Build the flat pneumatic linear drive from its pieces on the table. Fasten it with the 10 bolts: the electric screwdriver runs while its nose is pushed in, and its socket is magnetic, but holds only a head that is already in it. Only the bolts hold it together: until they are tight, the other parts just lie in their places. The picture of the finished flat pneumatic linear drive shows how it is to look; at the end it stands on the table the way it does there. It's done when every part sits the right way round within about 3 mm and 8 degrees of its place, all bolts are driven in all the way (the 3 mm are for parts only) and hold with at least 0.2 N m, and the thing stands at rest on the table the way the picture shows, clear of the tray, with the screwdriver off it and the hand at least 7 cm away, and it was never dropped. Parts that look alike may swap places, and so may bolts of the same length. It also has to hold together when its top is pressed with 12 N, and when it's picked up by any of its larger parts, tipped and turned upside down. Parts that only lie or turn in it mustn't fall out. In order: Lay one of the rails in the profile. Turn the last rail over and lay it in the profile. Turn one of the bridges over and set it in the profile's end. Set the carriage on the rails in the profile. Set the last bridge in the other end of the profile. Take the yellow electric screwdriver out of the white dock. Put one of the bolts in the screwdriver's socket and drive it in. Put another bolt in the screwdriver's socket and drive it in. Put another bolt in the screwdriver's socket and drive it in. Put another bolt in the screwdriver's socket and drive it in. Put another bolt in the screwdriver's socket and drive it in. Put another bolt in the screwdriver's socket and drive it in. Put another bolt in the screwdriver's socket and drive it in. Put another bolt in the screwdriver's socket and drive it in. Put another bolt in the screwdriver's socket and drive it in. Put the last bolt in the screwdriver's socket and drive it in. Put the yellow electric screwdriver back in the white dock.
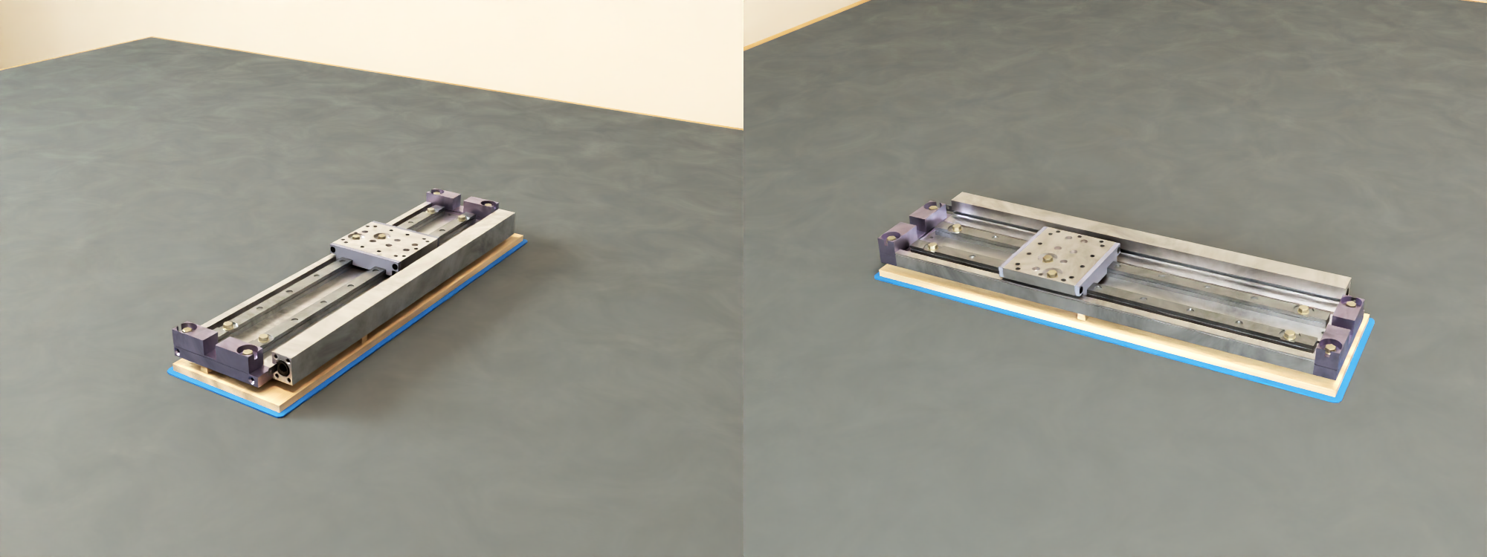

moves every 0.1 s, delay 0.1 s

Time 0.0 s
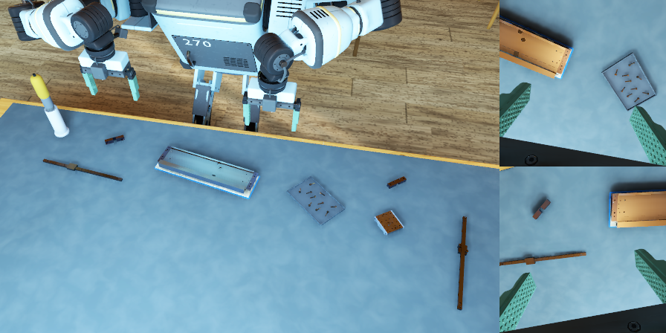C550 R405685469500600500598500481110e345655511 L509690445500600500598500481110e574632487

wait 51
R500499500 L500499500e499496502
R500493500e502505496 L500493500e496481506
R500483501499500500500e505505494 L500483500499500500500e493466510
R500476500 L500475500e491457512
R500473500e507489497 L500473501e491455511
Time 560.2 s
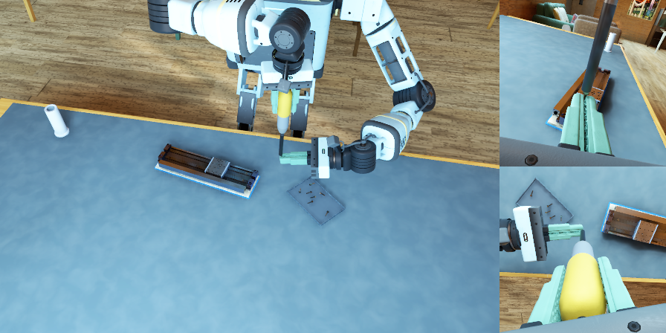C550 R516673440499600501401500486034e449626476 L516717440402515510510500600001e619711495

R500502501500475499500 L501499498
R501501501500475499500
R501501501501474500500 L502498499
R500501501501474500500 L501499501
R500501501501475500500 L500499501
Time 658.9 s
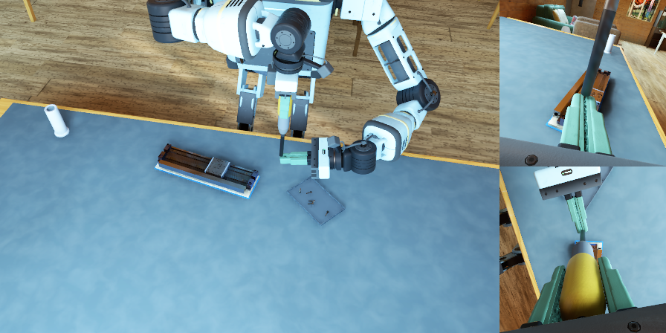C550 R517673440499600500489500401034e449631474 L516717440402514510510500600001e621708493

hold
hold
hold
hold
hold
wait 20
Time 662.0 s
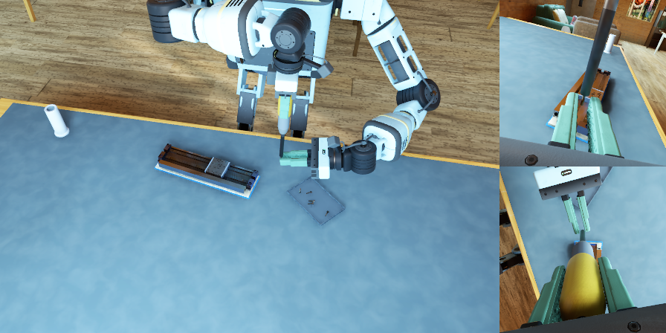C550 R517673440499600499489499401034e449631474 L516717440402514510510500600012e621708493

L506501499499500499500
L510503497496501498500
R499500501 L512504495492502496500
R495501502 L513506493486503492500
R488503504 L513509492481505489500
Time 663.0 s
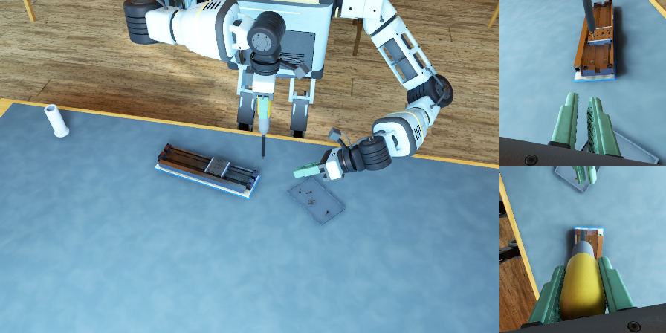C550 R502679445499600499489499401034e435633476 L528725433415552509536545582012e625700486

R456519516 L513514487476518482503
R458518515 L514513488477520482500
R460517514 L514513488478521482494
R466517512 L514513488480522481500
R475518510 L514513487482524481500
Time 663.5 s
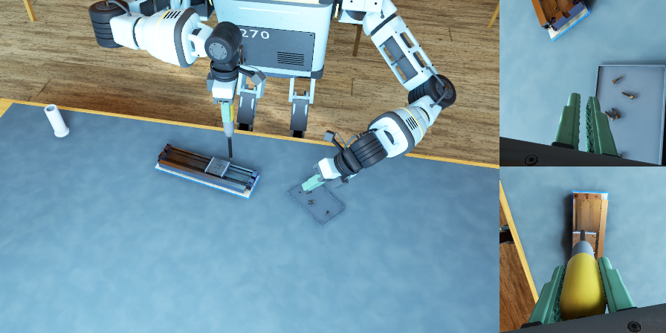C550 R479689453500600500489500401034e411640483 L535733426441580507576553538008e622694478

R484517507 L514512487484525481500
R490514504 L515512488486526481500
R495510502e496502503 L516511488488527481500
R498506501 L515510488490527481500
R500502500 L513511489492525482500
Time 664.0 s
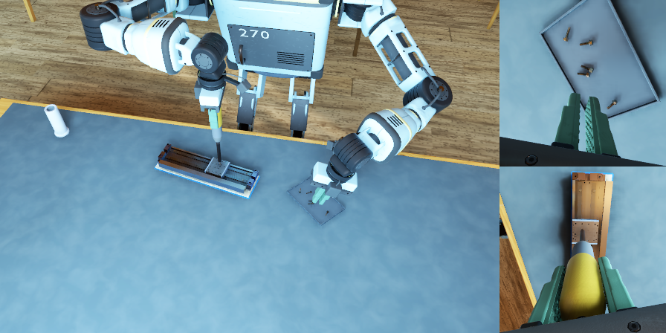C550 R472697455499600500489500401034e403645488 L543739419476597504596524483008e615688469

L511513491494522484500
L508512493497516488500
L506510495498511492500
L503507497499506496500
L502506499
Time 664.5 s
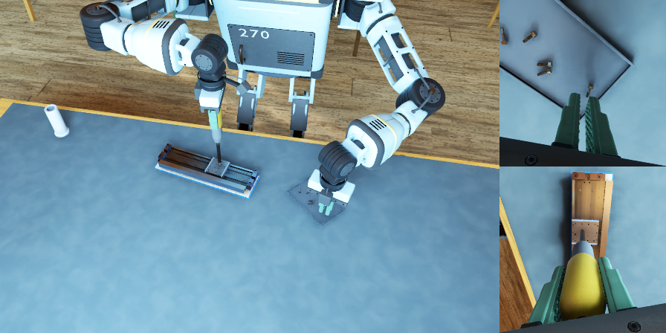C550 R472698455499600500489500401034e403645488 L548745415499600500588501452008e608686464

hold
hold
L500500500
hold
hold
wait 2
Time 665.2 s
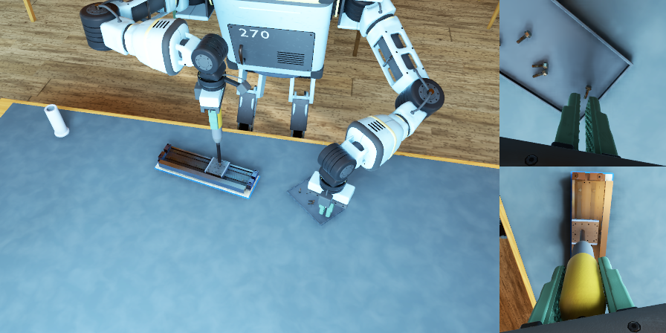C550 R472698455499600500489500401034e403645488 L548746415500600500588500452008e608686464

hold
hold
hold
hold
hold
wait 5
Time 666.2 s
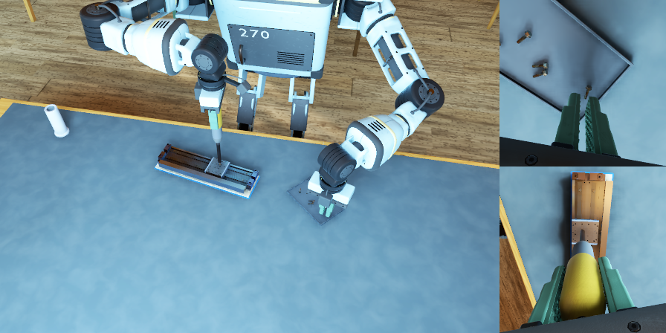C550 R472698455499600500489500401034e403645488 L548746415500600500588500452008e608686464

hold
hold
hold
hold
hold
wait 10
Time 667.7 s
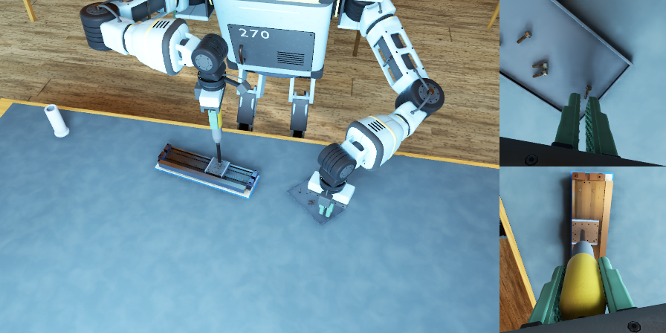C550 R472698455499600500489500401034e403645488 L548746415500600500588500452008e608686464

hold
hold
hold
hold
hold
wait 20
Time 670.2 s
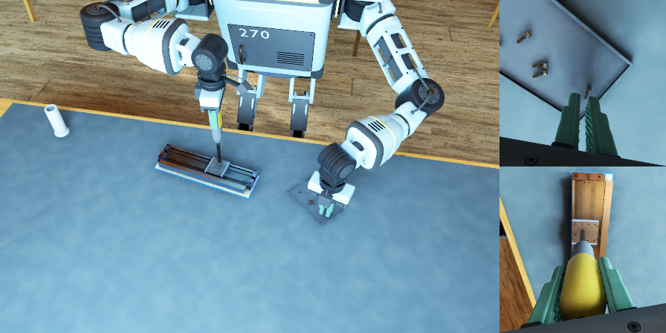C550 R472698455499600500489500401034e403645488 L548746415500600500588500452008e608686464

hold
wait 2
R500500500 L501500501500500500492
R500502500 L505501502500502500500
R500504500 L508503504500503500500
R500504501 L508504504500503500500
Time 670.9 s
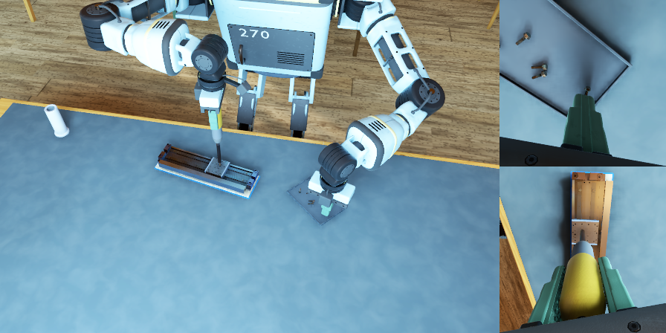C550 R472699455499600500489500401034e403645488 L550747416500600500587500450000e610686465

R500503501 L506504503500503500500
R500501499 L504503502
L501503502
R501500499 L498501502
R502500500 L496501504
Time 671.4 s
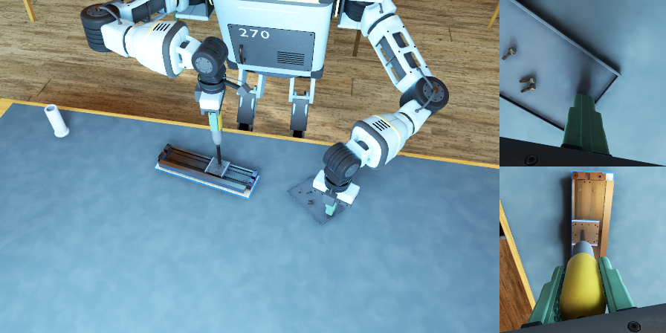C550 R472699455499600500489500401034e403646488 L552748417500600500585500448000e611686466

R501500501 L494500507
R500500502 L493500508
R499500502 L493501507
R498500502 L494500507
R498500500 L497499505
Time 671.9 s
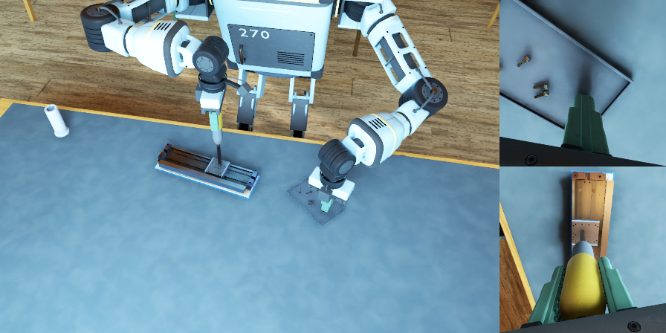C550 R473700456499600499489499401034e403646488 L549748420500600500585500448000e611687466

L498497502
R501499498 L497495497
L496494493500500500530
R502500500 L497496491
L497499492
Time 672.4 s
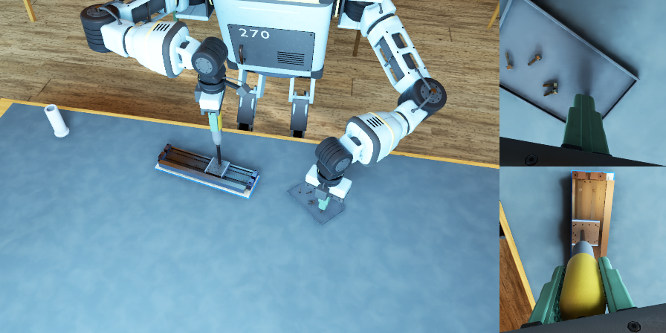C550 R472700455499600500489500401034e403646488 L547746420500600500585500448000e609686465

L498500495
R499500501
hold
hold
hold
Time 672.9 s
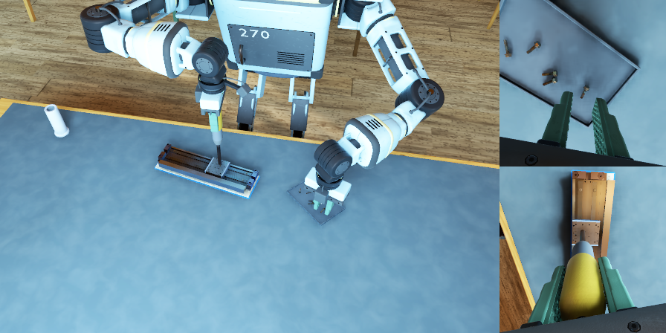C550 R472700456499600500489500401034e402646488 L546746418500600500585500448030e608686464

hold
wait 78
L500500500500500500480
R500500500 L500500500500502500500
R500502500 L500500500500504500500
R500504500 L499501500499507500500
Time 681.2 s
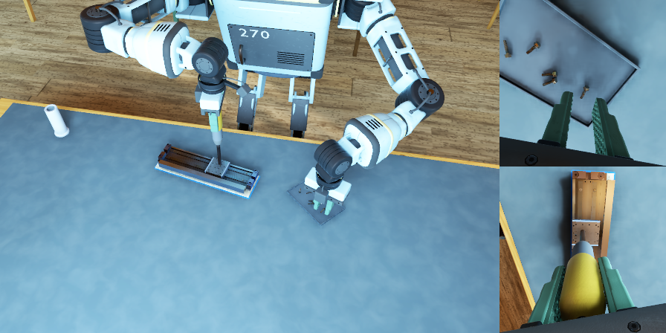C550 R472701456499600500489500401034e403646488 L546746418500600500584500446010e608686464

R501505500 L499503499499509500500
R501504499 L499503499500510500500
R500506499 L499503499500510500500
L499504499500508500500
R499505500 L500506499500504500500
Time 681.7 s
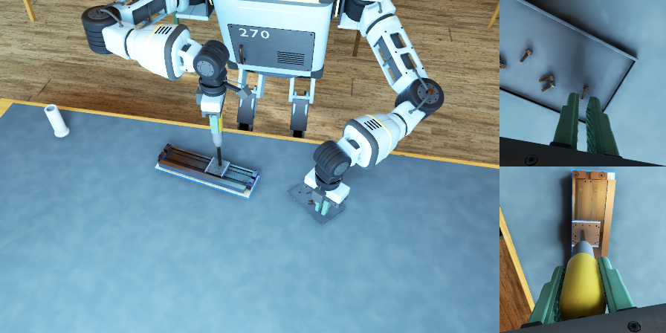C550 R473702456499600500489500401034e403647487 L546747418500600500575500434010e607686464

L500506499500502500500
L500505500
R500504500
L499501500
L499500500500500500490
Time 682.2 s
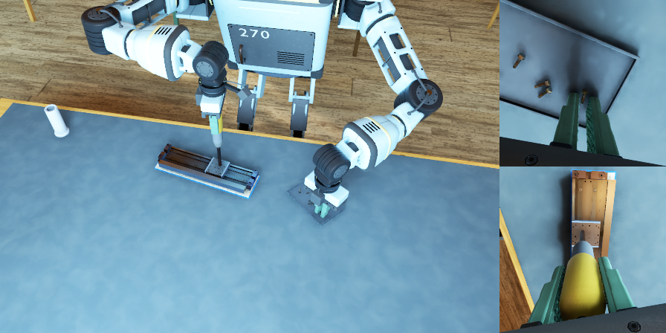C550 R473703456499600500489500401034e403647487 L546750417500600500572500431010e607687464

hold
hold
R499504500
hold
hold
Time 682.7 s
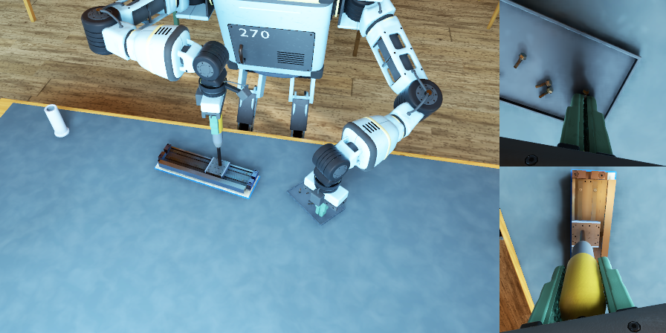C550 R472703456499600500489500401034e403648488 L546750418500600500572500431001e607687464

R500504500
hold
hold
R500504500
hold
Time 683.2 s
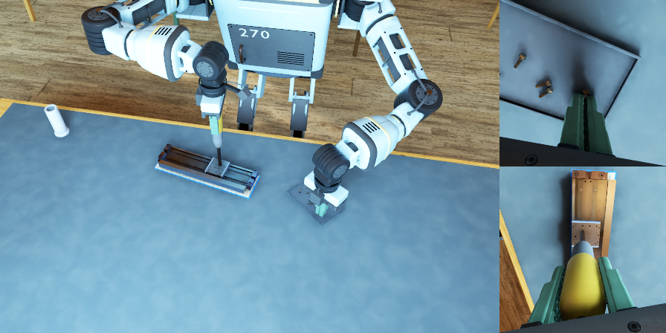C550 R473703456499600500489500401034e403648488 L546750418500600500572500431001e607687464

hold
R500504500
hold
hold
R500504500
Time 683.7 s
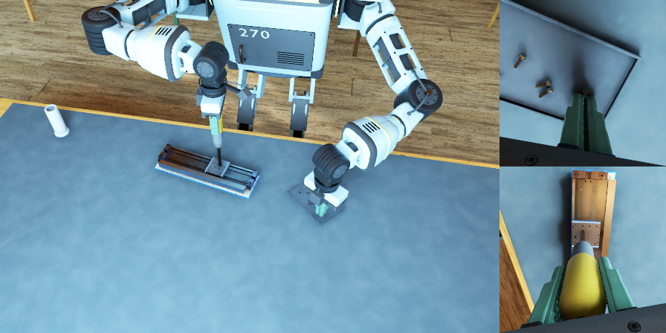C550 R473703456499600500489500401034e403648487 L546750418500600500572500431001e607687464

hold
R500504501
hold
R500504500
hold
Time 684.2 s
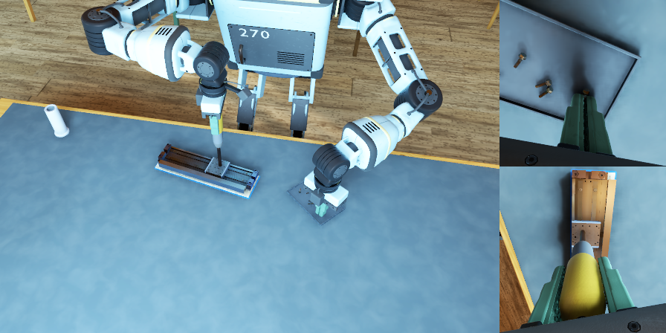C550 R473703456499600500489500401034e403648487 L546750417500600500572500431001e607687464

hold
hold
hold
R500504501
hold
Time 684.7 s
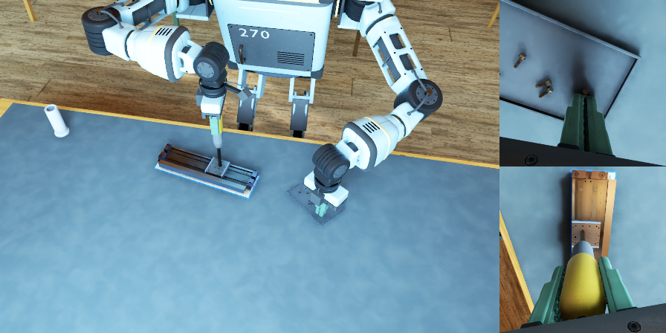C550 R473703456499600500489500401034e403648487 L546750417500600500572500431001e607687464

R500504500
R500504499
hold
hold
hold
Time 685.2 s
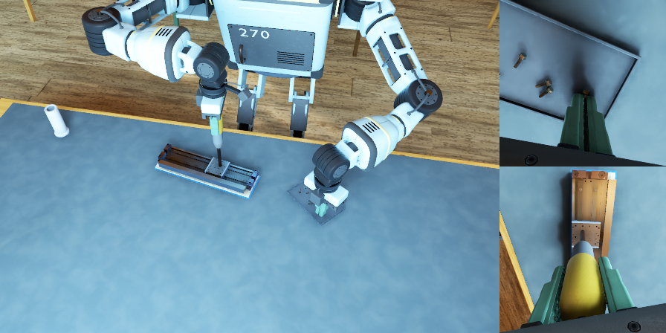C550 R473704456499600500489500401034e403648487 L546750417500600500572500431001e607687464

hold
R500504500
hold
hold
hold
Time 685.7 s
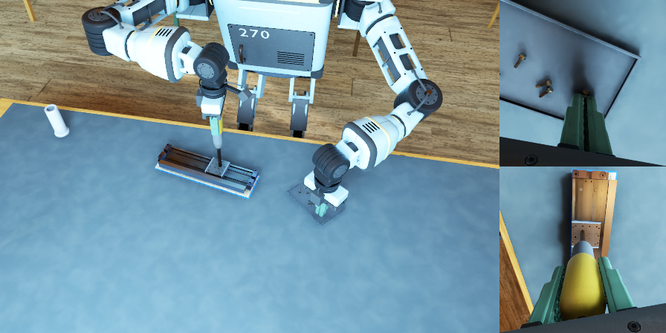C550 R473704456499600500490500400034e403648487 L546750417500600500572500431001e607687464

hold
hold
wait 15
R500501500 L500499500
R500497501 L500496501
R500492501 L500492501501497501500
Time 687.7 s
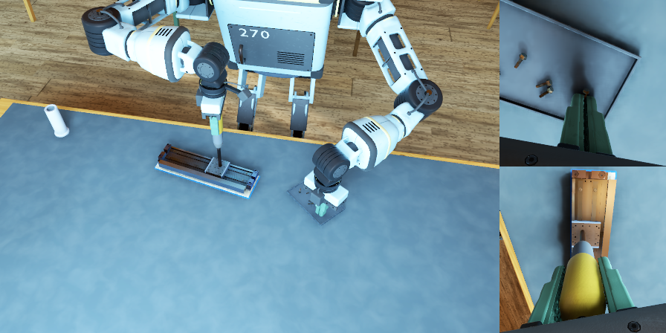C550 R473703456499600500489500401034e403648487 L546749418500600500572500431001e607686464

R501487500 L499490502503494503500
R502479500 L496488505506490506500
R503477499 L492487508509486509500
R509476496 L489489509513481511500
R517476492 L487491511516477513500
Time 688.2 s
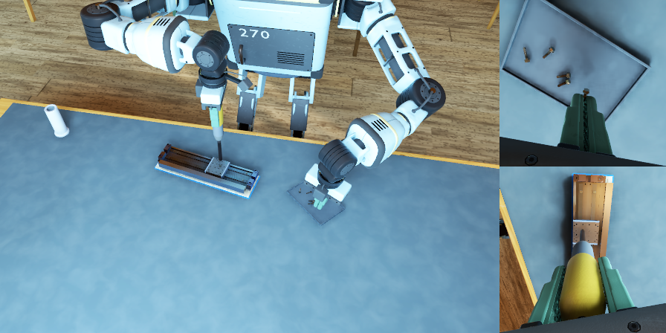C550 R474695455499600500489500401034e403644487 L543743420489599509583514445001e609686464

R527476489e526483486 L486492512519475513500
R534475488 L486491512521474512500
R538475488 L485490512523475511500
R539476489 L486491513524477509500
R539475488 L486489512525478508500
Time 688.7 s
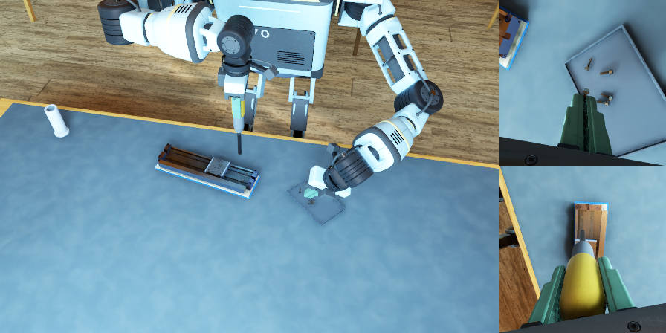C550 R490682450499600500489500401034e418636480 L535738426458585532589545499001e609690467

R538477488 L486490512527479508500
R536483487 L487490512529481507500
R535488487 L487489511530483506500
R530494488 L486489511531485504500
R524498490 L486488511532486503500
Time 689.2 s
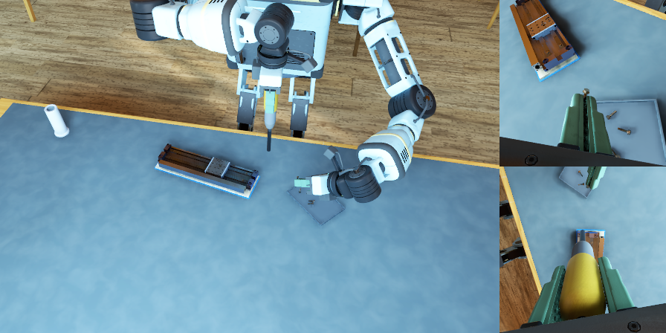C550 R510672444499600500489500401034e439631475 L528732432433556549574541553001e607695469

R516501493 L486488510531488503500
R510502495 L488488509530490503500
R505502497 L488490511526493502500
L488491511521496502500
L489493511513498501500
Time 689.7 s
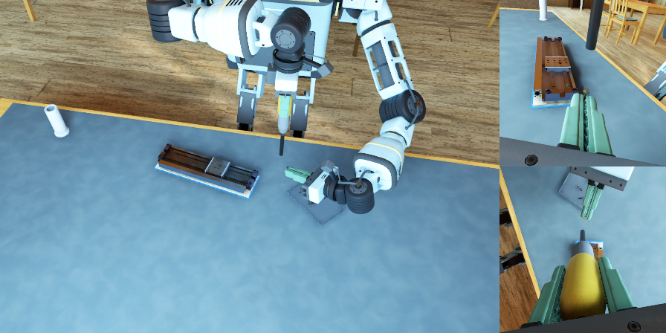C550 R517673441499600500489500401034e449631474 L521726438421523557560507580001e602701472

L491495509507499500500
L494497506503499500500
L496499504
L498500502
hold
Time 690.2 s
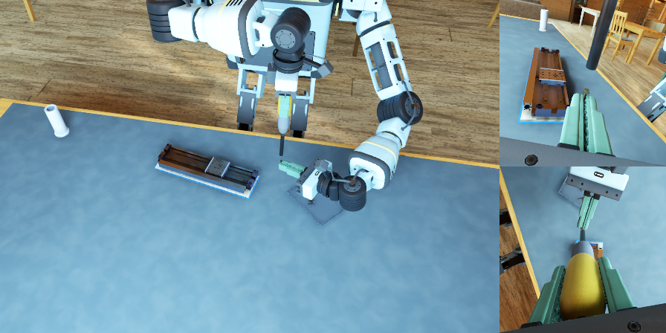C550 R517673441499600500489500401034e449631474 L517724441420516558558500581001e602704474

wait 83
L500499500
L499495499501500500500
L499491498
L499488499
L499487499501500500500
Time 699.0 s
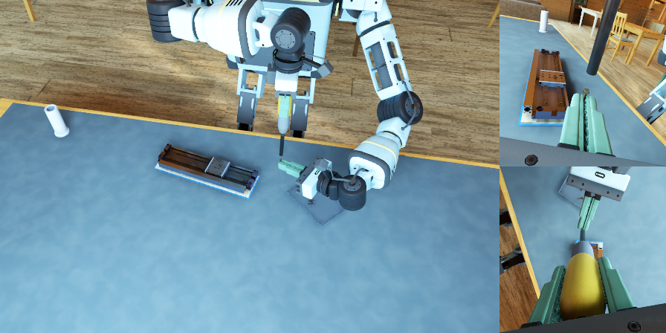C550 R517673441499600500489500401034e449631474 L517722441420516558559499581001e602703473

L499490499
L500493500
L500496500
R500499500500504500500 L500497500
R500499500500514500500 L500498499
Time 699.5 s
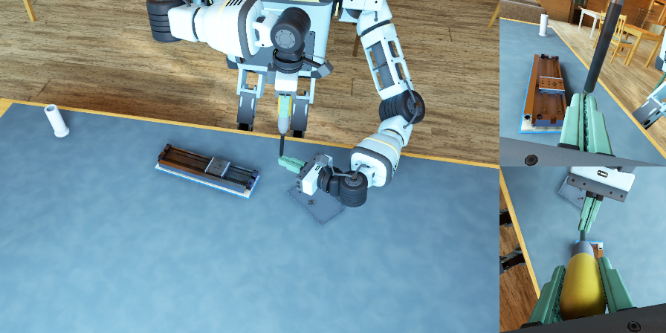C550 R517673441499600500489500401034e449631474 L516718440420515558559498581001e603702473

R500500500500522500500 L499498498
R500500500500525500500 L498499499
R501500500500525500500 L498499501
R501500500500525500500 L500499502
R500501499500525500500 L501498502
